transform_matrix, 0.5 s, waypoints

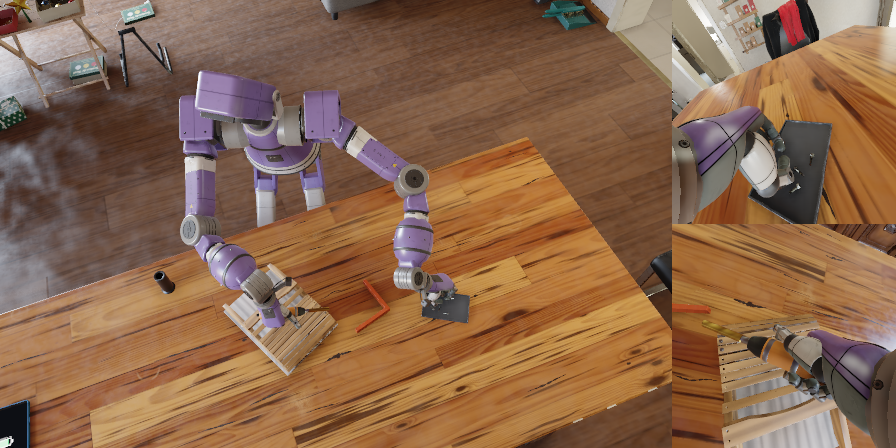R 537 37 870, -55 7 -83, 83 8 -55, 0, tips 66 96 79, 21 31 75, 5 28 62, -11 27 54. L 484 541 779, 18 11 -98, 50 -87 0, 1, tips 18 -35 106, 19 -59 108, 7 -43 74, -10 -40 66. Base. Camera 1198 311 2397, -53 -6 -84, 0 100 -7
right matrix: -0.033 0.832 -0.554 0.537 0.994 0.084 0.067 0.037 0.102 -0.549 -0.830 0.870; gripper: 0.000; thumb: 0.066 0.096 0.079; index: 0.021 0.031 0.075; middle: 0.005 0.028 0.062; ring: -0.011 0.027 0.054
left matrix: 0.848 0.501 0.175 0.484 0.489 -0.866 0.107 0.541 0.205 -0.005 -0.979 0.779; gripper: 0.001; thumb: 0.018 -0.035 0.106; index: 0.019 -0.059 0.108; middle: 0.007 -0.043 0.074; ring: -0.010 -0.040 0.066
base: 0.000 0.000 0.000

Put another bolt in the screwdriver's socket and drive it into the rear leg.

right matrix: -0.032 0.833 -0.552 0.538 0.994 0.084 0.068 0.037 0.103 -0.546 -0.831 0.871; thumb: 0.064 0.095 0.080; index: 0.021 0.031 0.069; middle: 0.006 0.030 0.059; ring: -0.011 0.030 0.050
left thumb: 0.018 -0.036 0.106; index: 0.018 -0.058 0.108; middle: 0.007 -0.044 0.074
base: 0.029 -0.063 0.059
